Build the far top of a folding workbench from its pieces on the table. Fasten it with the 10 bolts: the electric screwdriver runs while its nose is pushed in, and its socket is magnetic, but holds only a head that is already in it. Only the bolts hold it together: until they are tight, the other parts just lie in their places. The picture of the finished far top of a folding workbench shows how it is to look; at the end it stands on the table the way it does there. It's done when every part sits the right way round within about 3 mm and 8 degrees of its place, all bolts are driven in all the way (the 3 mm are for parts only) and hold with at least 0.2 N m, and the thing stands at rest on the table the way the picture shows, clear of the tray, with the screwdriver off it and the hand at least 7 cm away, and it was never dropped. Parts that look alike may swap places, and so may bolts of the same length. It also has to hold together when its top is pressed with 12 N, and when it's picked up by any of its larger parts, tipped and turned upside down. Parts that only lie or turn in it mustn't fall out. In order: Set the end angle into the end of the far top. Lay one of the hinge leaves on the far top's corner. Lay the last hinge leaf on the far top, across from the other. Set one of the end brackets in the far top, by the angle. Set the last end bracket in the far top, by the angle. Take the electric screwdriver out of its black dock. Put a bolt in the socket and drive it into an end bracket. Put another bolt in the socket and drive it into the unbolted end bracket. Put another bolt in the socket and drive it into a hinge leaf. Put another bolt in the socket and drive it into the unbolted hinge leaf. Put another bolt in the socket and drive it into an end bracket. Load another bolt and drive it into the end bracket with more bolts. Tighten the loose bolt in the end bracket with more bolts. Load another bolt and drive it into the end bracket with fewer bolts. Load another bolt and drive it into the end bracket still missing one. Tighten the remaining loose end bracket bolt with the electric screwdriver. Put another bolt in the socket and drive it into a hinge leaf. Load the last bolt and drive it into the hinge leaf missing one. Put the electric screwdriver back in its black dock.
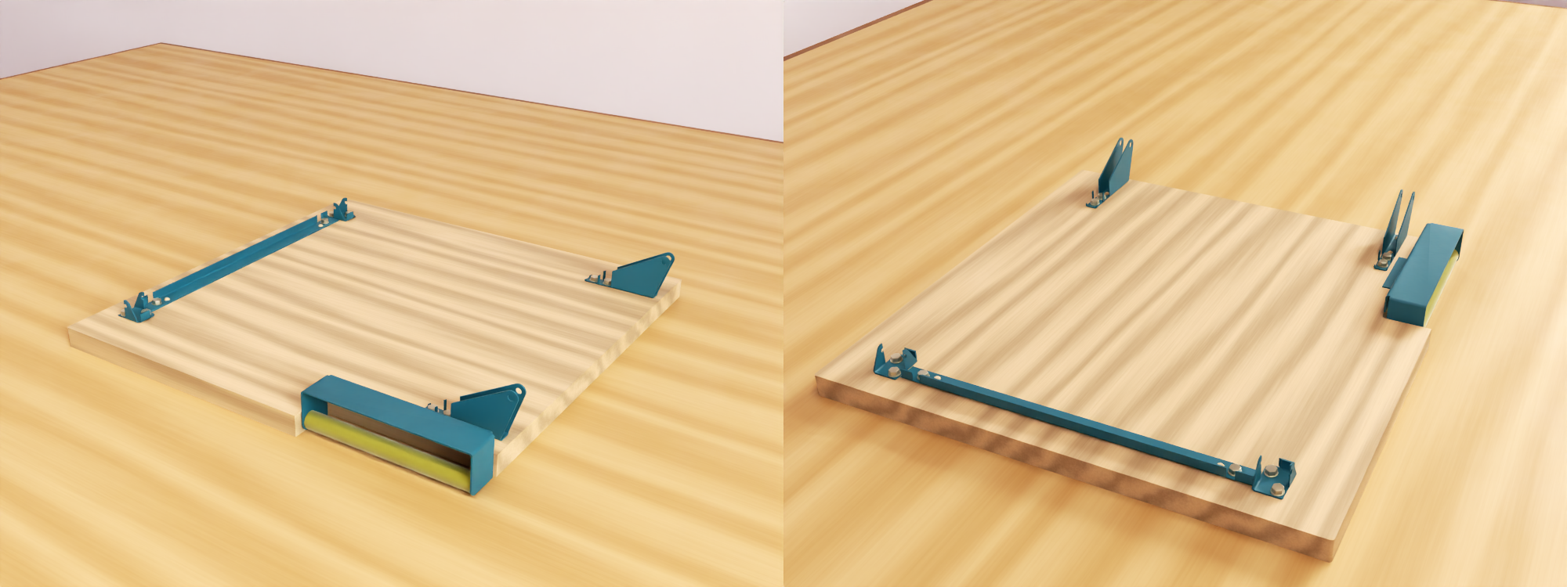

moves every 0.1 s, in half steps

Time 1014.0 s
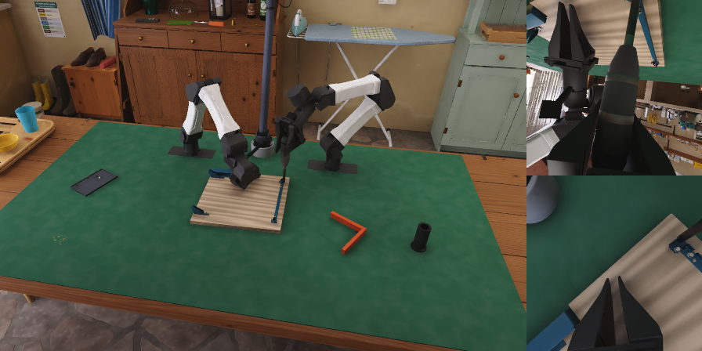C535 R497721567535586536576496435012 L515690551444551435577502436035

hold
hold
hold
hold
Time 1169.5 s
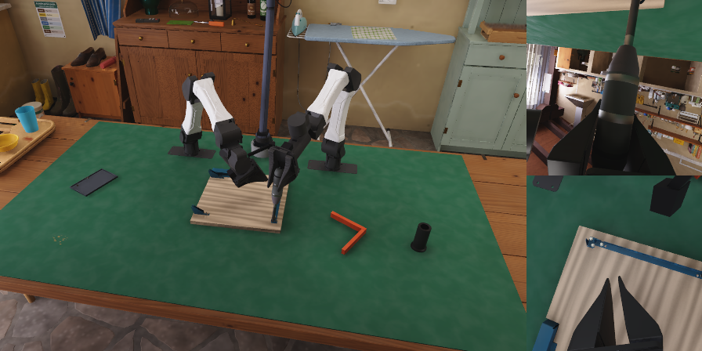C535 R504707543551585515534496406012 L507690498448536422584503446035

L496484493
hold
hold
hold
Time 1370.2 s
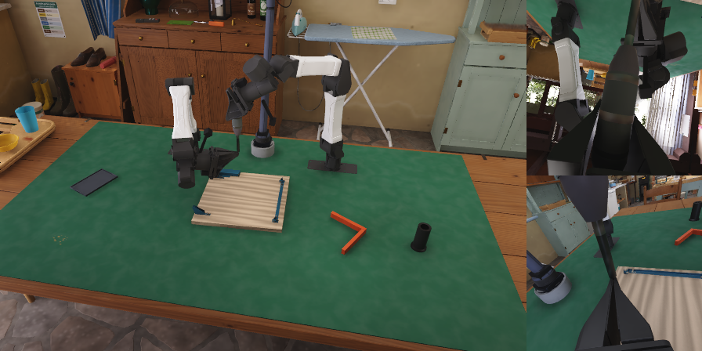C535 R478688555595521523524499403001 L470654553417552517484507402035

R500498502500500498515
R500498500500500500511 L492462493491502514500
L491462498
R500500502 L489460498493502516500
hold
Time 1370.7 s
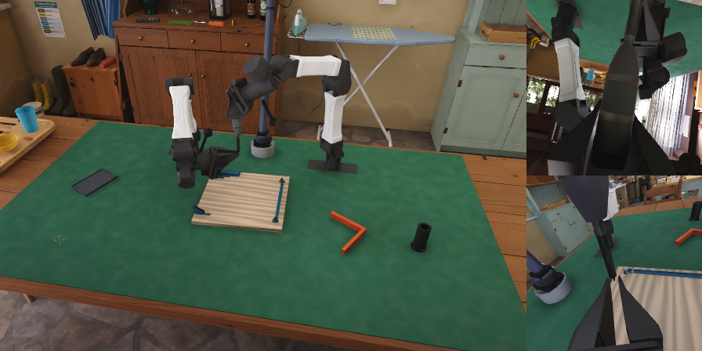C535 R477688555595521523523499403012 L470654553417553517484508402035

R498502498
R491504496500500502500
R477504491
R464504487
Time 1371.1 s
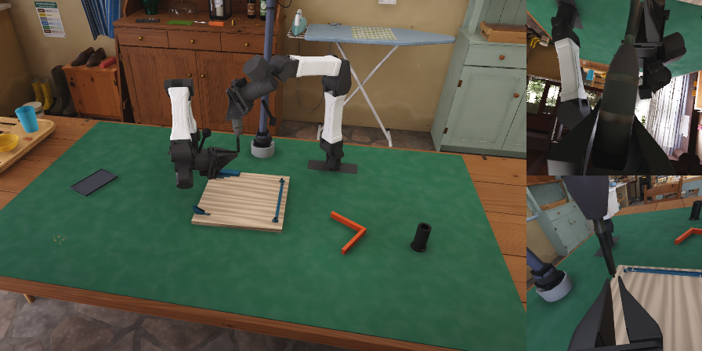C535 R475689555595522523524499403012 L470654553417553517484508402035

R461504488
R463502490
R470506484499502504500 L483468487491498516500
R475514471498504511500 L476476473493492514500
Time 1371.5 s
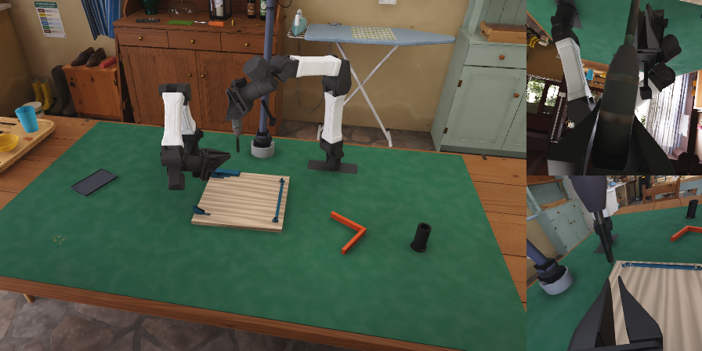C535 R469689552595523522523499403012 L470654552416552516485507401035

R472528449498510519500 L460488449493482514500
R464544422498514527500 L446498424493472516500
R454552402497520533500 L436506405494462518500
R447556389496526536500 L434508394494456520500
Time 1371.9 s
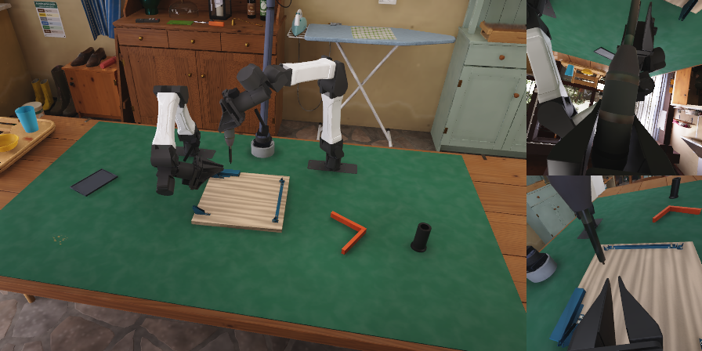C535 R463696539591538513514500401012 L463660540415552501504508400035

R442552386498530535500 L435506389495454524500
R438548385499534533500 L438502387494452528500
R434546385500536529500 L442498386494450530500
R430544388500538527500 L446496385495448534500
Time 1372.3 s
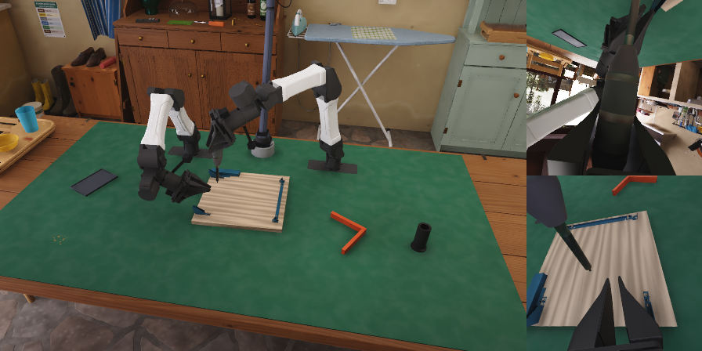C535 R453705520583555496494500400012 L454669522415547476533511406035

R425542392501538524500 L453496389496450536500
R422538394501540522500 L461496396494454536500
R418538395502540520500 L471492414493464532500
R418536399502540518500 L482488434492478528500
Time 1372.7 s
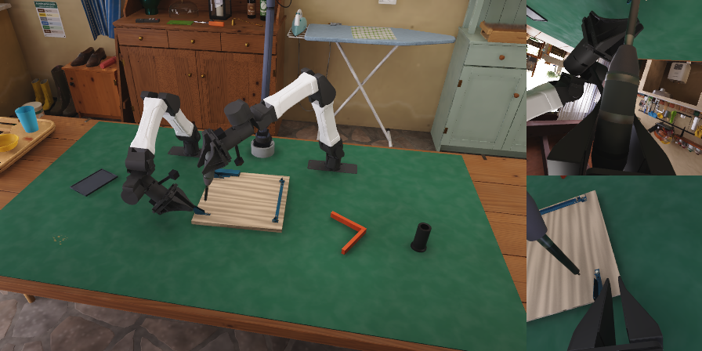C535 R440711502572565478472499404012 L450679507420540455555517418035

R428532415501536514500 L487480458489490525500
R443524437500528510500 L489476470
R463516461501518506500 L489468478
L487460480
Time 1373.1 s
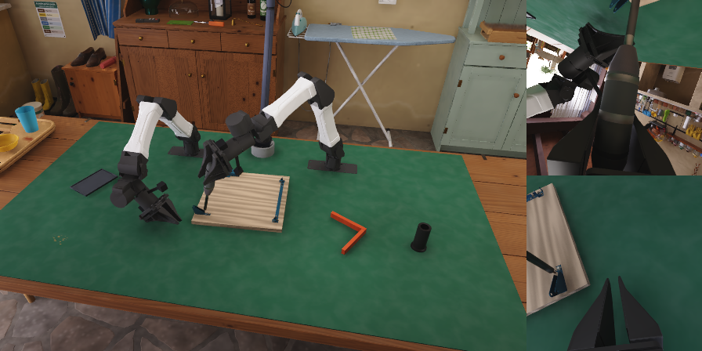C535 R431715492565569468458497409012 L451685504421539453557518420035

L486450483
L486444485
hold
L485438489
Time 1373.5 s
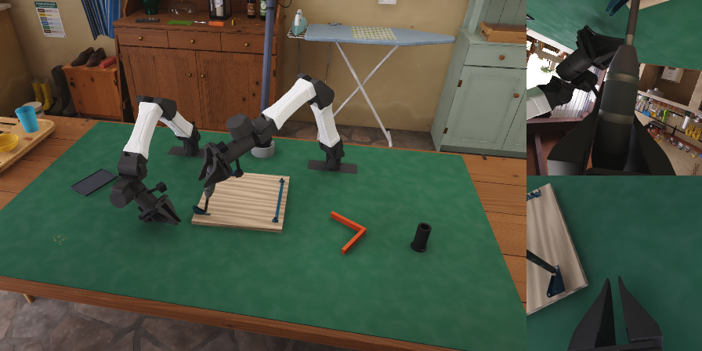C535 R431715492564569468457497410012 L451687503421539453557518420035

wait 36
L485440489
L485444489
L487454488489500515500
L488460490490500512500
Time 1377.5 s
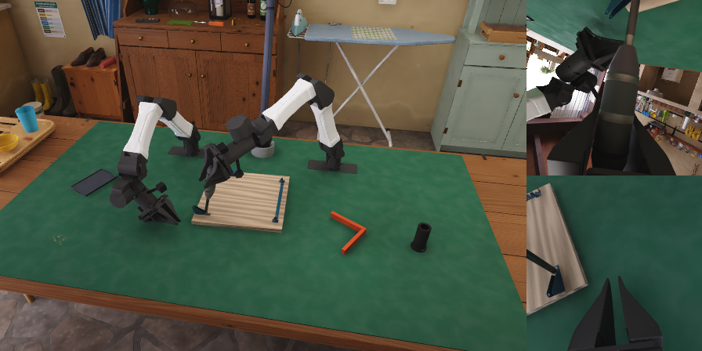C535 R431715492564569467457497410012 L451688503421539453557518420035

L492460490490500512500
L496458491490500512500
L497466497492500510500
L500474498493500508500
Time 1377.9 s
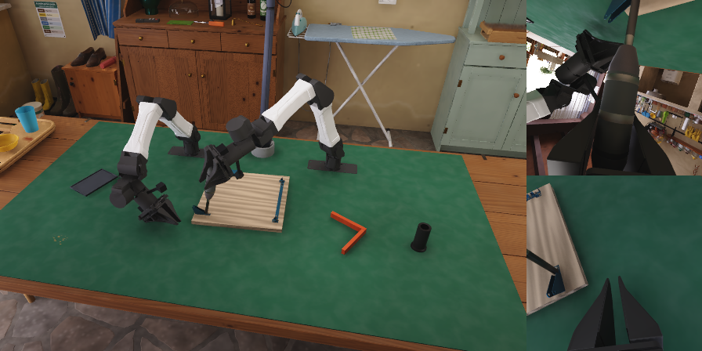C535 R431715492564569467457497410012 L451689503421539453557518420035

L504478499495500505500
L506482501497500503500
L506484501
L506486501
L502484498497498503500
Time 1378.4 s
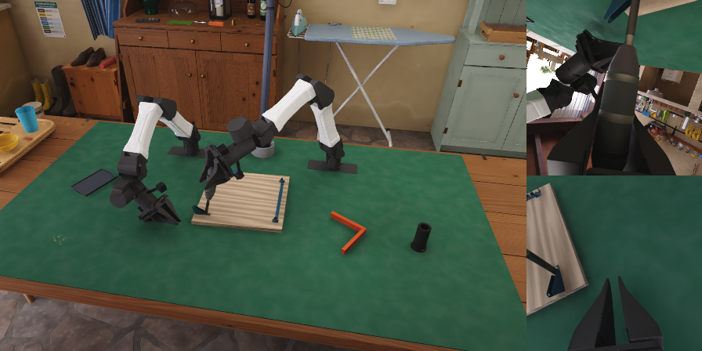C535 R431715492564569467457497410012 L451689503421539453557518420035

L499480494
L497474488495498505500
L494470489493500508500
L492468490
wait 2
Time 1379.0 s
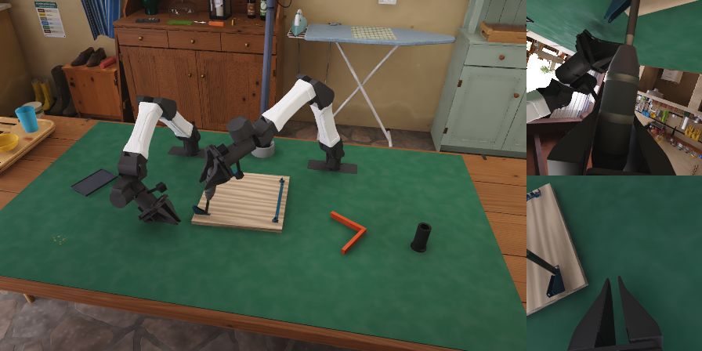C535 R431715492564569467457497410012 L451689503421539453557518420035

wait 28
R496500509500498502500 L484474493492500500500
R493492526501494506500 L471482500491500488500
R490482557502488510500 L466484501489500480500
R488470587503480514500 L462484502489500478500
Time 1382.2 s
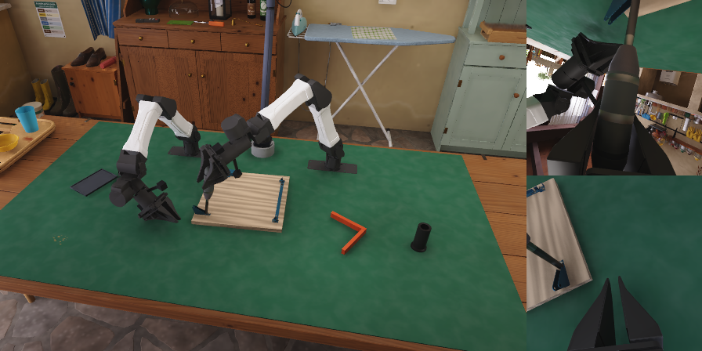C535 R430714496564571470460497408012 L448689504424544453558513419035

R487460607501476516500 L464484502489500480500
R488458615502472518500 L469486501491500486500
R504466614504470518500 L484502503495500487500
R530478608503470516500 L502524508503500485500
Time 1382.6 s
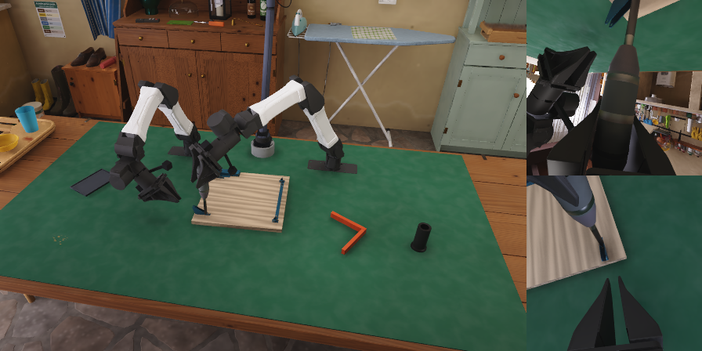C535 R429707514560578481476495403012 L444689505430552451559503419035

R550494598503472514500 L519564514512500479500
R569508589503474514500 L536606525519502467500
R580516587503474514500 L547634535526502460500
R581522591503474512500 L560650538529500453500
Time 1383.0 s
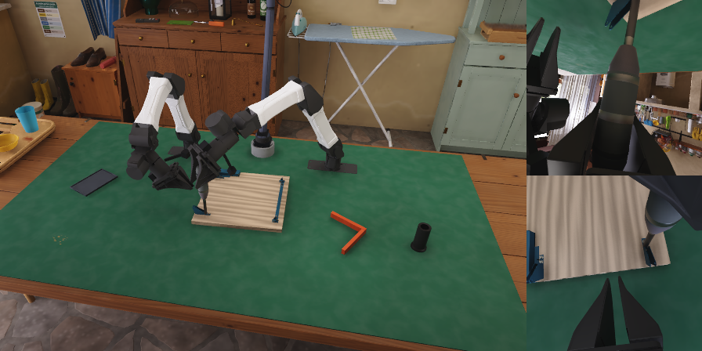C535 R440708530556582492492496400012 L444691505431554452559502419035

R571528589501476512500 L561654544530500452500
R560534585500478510500 L564654539530500452500
R543544566502482508500 L562654542
R528552545503488505500 L561654544
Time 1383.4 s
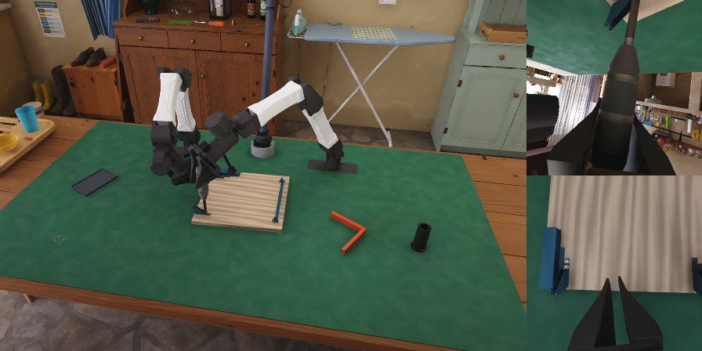C535 R451713544552585501506497400012 L444691506431554452558502419035

R513548524
R505538511
R501528506
R503522505 L562654542
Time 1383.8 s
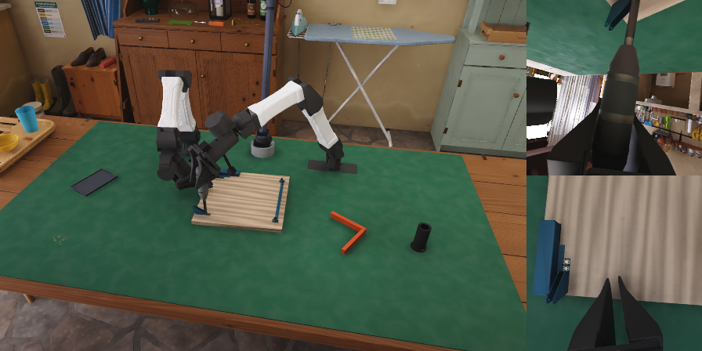C535 R452720547551586502508497400012 L444691505431554452558502419035

R499522506503500503500
R495524507503500505500 L564654541
R490526508504498509500
R486532511505498513500
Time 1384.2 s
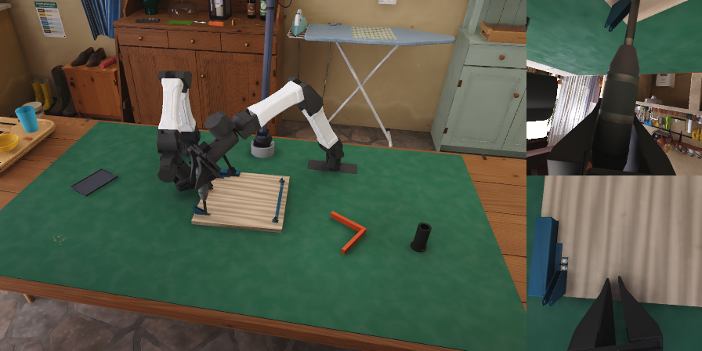C535 R452722547550586502508498400012 L444692505431554452559502419035

R485536514507498515500
R483540514508498517500
R483540514
hold
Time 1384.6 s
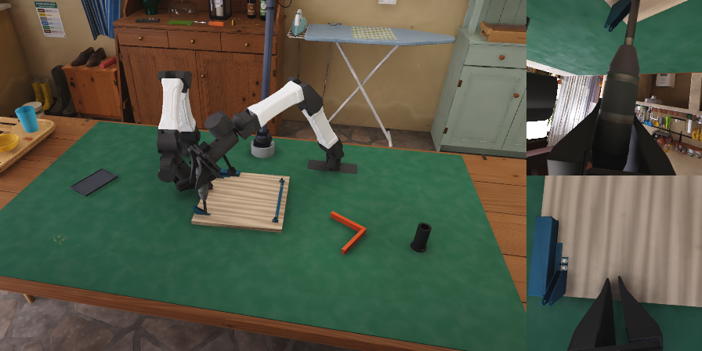C535 R452722547550587502508498400012 L444692505431554452558502419035

hold
hold
hold
hold
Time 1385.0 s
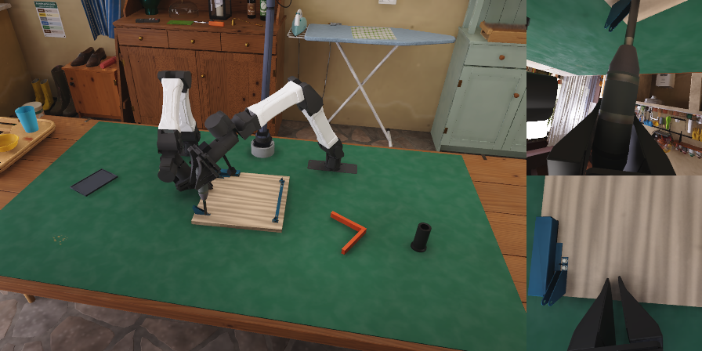C535 R452722547550587502508498400012 L444692505431554452558502419035

hold
hold
hold
hold
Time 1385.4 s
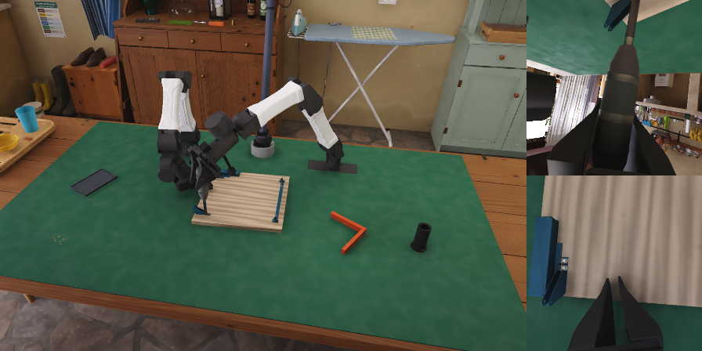C535 R452722547550587502508498400012 L444692505431554451559502419035

hold
hold
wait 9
L561650544
L548616531523502464500
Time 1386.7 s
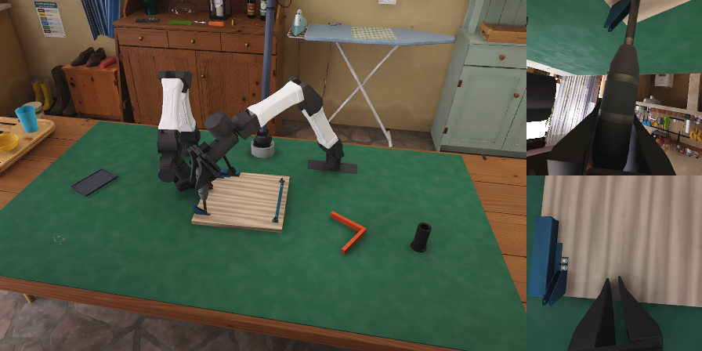C535 R452722547550587502508498400012 L444692505432554451559502420035

L532568514514502479500
L512522510505500493500
L494480501497498505500
L486442493491494514500
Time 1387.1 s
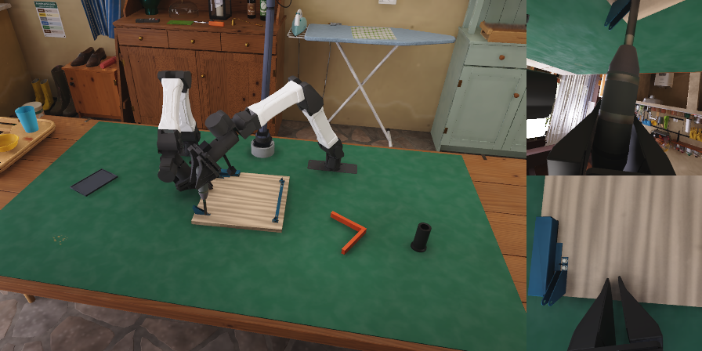C535 R452722547550587502508498400012 L444690505431553450560503420035

L481412486485492524500
L478396482482490529500
L473386479480488531500
L473382479
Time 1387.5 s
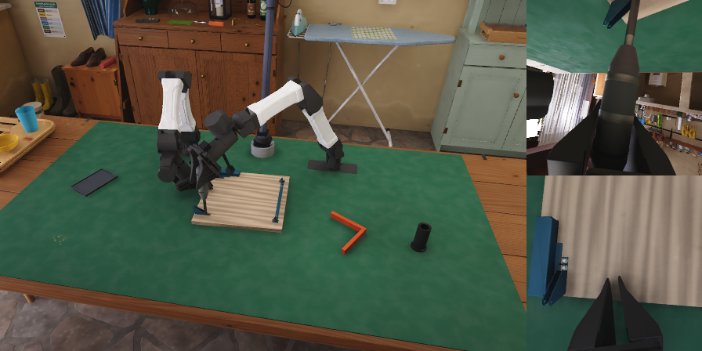C535 R452722547550587502508498400012 L444690505434552446565503424035

L473378481
L474374483
L479376486482498529500
L481396488484498522500
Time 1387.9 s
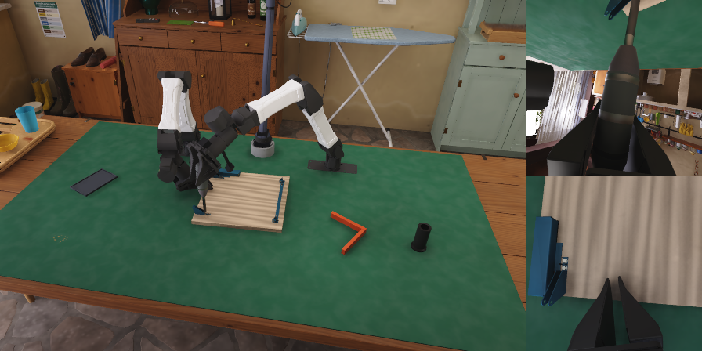C535 R452722547550587502508498400012 L444686504434551445565503424035

L481416490489498517500
L484430493491500514500
hold
L484442491
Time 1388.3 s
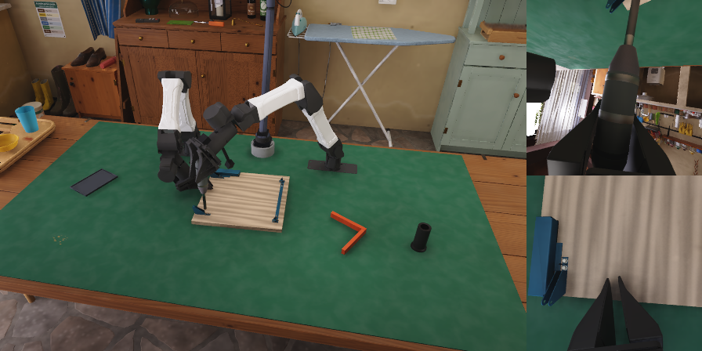C535 R452722547550587502508498400012 L445684505435552445565503424035

hold
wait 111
R488530511505500511500 L483434489
R495516507503500505500 L485424487
R501502504500498500500 L492410481487498517500
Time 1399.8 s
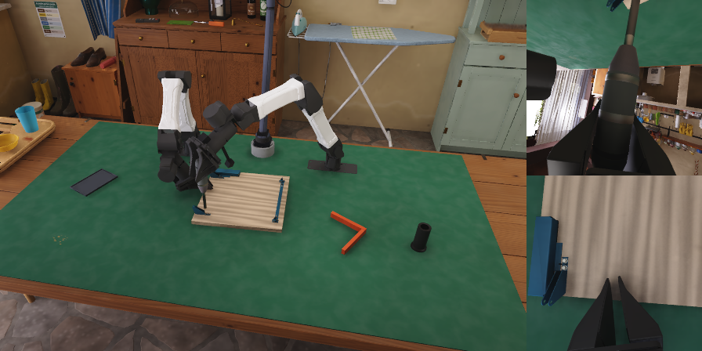C535 R452722547550586502508497400012 L445682504435553445566503425035

R504492499500500498500 L503396467487494517500
R505482497498498498500 L524392443487490517500
R505474495 L548392420486484519500
R499462494494498499500 L569406405485480518500
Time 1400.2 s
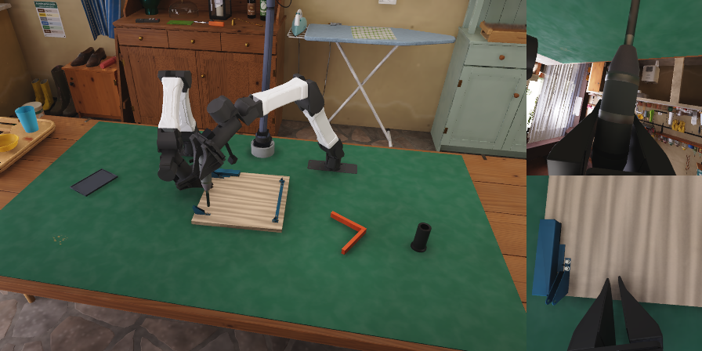C535 R452719547551586502508498400012 L451676496438552441570503429035

R490450494492496502504 L583418402485476516500
R480446494483486508500 L589420403485476516500
R466448493472474514506 L592416406485476516500
R448458495462462521500 L593416410485476514500
